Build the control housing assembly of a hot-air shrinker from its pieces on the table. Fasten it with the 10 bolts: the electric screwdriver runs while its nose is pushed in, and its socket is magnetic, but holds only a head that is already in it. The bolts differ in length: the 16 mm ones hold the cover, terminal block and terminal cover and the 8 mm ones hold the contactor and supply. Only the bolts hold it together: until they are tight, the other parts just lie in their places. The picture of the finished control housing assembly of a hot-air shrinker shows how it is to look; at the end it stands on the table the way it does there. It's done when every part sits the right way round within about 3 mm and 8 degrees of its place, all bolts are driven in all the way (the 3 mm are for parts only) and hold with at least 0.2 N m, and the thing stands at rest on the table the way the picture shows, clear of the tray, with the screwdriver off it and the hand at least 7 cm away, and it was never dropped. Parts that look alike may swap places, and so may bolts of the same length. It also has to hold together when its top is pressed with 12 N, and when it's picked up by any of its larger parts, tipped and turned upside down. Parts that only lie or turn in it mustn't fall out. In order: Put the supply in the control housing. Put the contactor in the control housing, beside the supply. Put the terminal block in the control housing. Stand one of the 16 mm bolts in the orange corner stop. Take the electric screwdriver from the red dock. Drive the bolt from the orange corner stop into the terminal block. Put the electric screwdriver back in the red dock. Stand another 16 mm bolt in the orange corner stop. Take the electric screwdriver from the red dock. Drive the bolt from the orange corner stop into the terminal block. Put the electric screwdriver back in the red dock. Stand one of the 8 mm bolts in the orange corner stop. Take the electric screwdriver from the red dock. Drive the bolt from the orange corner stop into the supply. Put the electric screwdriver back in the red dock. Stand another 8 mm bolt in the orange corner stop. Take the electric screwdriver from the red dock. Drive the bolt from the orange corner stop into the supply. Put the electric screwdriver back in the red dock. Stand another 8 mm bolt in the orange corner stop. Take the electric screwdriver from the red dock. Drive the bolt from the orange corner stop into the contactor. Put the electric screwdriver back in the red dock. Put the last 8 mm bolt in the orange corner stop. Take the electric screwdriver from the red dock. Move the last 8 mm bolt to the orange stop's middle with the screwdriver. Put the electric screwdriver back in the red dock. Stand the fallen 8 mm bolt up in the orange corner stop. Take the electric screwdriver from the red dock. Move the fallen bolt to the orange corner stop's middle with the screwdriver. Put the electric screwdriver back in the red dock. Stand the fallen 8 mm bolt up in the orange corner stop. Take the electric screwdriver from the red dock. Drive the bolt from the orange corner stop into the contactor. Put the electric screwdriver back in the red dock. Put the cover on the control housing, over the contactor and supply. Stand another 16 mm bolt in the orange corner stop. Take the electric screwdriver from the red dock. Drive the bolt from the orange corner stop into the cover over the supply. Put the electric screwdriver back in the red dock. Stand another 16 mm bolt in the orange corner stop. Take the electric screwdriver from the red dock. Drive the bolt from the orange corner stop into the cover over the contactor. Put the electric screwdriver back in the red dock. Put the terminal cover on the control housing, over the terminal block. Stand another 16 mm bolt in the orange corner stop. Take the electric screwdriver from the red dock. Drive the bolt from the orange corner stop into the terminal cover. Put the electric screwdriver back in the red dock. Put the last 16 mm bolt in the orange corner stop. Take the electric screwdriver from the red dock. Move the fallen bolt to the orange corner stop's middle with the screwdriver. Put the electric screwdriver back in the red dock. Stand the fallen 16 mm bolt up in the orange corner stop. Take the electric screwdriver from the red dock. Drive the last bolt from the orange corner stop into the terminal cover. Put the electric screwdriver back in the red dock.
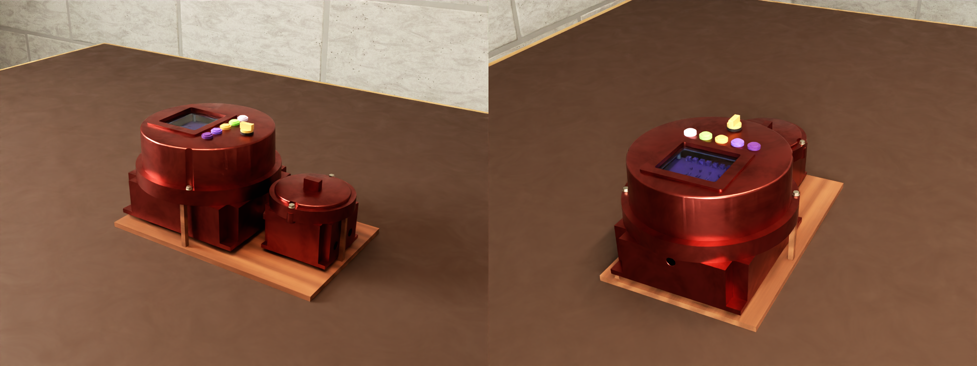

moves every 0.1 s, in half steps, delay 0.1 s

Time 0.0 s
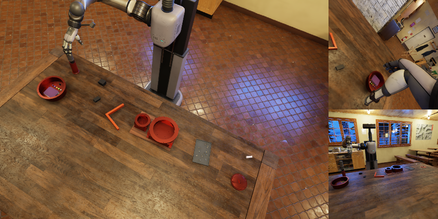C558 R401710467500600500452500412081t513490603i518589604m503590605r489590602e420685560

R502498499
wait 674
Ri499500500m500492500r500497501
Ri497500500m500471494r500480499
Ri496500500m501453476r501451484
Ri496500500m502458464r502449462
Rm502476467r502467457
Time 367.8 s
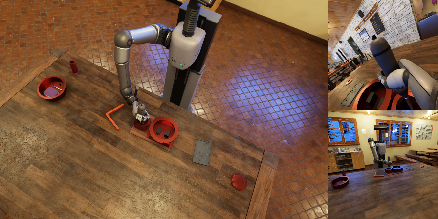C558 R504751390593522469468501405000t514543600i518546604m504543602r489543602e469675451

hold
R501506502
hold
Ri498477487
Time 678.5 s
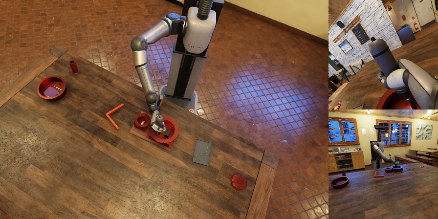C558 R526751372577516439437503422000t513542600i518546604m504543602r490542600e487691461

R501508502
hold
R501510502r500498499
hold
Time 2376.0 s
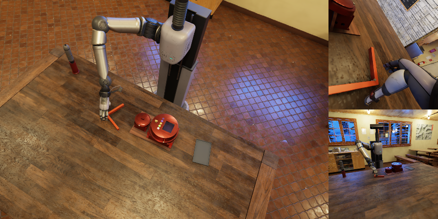C558 R442781410500600496492496400081t513489603i517589604m504590605r489590603e437680482

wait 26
R504496502500496500500
R505492504501492497500m500499500
R506488510501486494500
R508480516501478490500t500501501i500499501r500499500
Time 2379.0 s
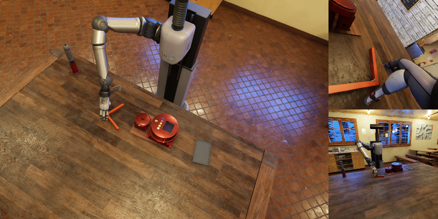C558 R442780411501600497494497400081t513489603i517589604m504590605r489590603e437680482

R510476524500470488500
R512472530500466486500m500499500
R512474535502462485500
R512474538505460485500t500501501i500499501m500498500r500499499
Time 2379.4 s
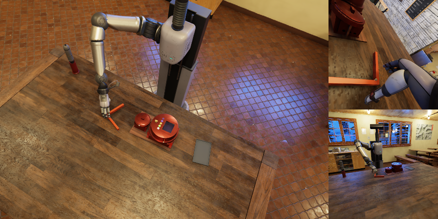C558 R444777414508600497510496401081t513491604i517588605m504589605r489589603e436679487

R510476539505460485500t500501500m500499500
R508478540507460484500
R509478541507460484500
R507480542508460486500r500499500
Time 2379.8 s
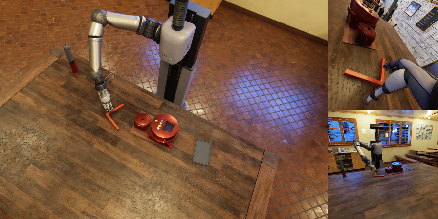C558 R446772421517598503534497406081t513491604i517586605m504587605r489587602e435678492

R507480545509460485500t500503501i500501500m500499500
R506484548510460486500t500508502i500498500m500498500
R503484550510460486500t500513503i500495501m500496500
R501484551511460488500t500515503i500492502m500495501r500499500
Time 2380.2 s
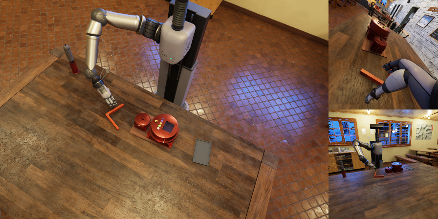C558 R447769430524596513556497417079t513494604i517585606m504587605r489587602e435678494

R498482553511460488500t500495499i500502499m499500500
R497482552514460489500t500491498m500501500r500499500
R495484553515460491500
R494486551515460491500i500504499r500499500e507496477
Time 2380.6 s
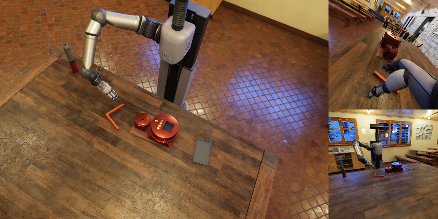C558 R447766439527593526574497433072t513498606i517581607m503584606r489586602e435678493

R493488554514460492500t500501500i500505499
R492488555515460493500t500507502i500501500m500498500r500498500
R487488555516460495500t500512502i500496501m500496500
R483486553517460494500t500517502i500493502m500495500
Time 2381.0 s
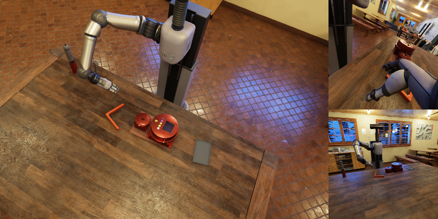C558 R445764449524589540588497453075t513496605i517584606m504584606r489585602e436677490

R481486552517460494500t500513501
R479486553517460497500t500511500i500494501m500497500r500499500
R476488552518460498500t500501499i500499500m500499500
R473490552516460499500t500500499m500499500
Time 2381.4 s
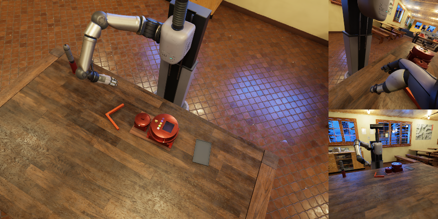C558 R441761459515583553597497477052t513513607i517576608m504579606r489584602e436677487

R472490550516460499500t500495499i500504499
R470488550517460501500t499484498i501511497m500503500r500499500
R468488548518460503500
R466488547518460503500t500489499i501506498m500502500r500499500
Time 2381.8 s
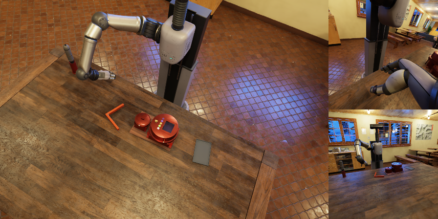C558 R436760469501577563600498501056t513508606i517575608m504579606r489583602e438676484

R466490547517460504500i500502498
R465490545517460504500i500504499r500499501
R463490542516460507500i500503498
R461490540516460507500t500502500i500504499
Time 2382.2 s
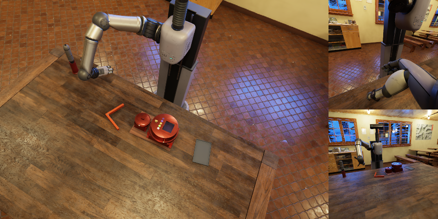C558 R429758478483570569597498526071t513498605i518580606m504581606r489582602e439675482

R459490537514458508500t500509501i500498501m500498500
R458490535514458508500t500516501i500493502m500495500
R456490532514460510500t500517501i500490502m500494500
R455490530514460510500t500511500
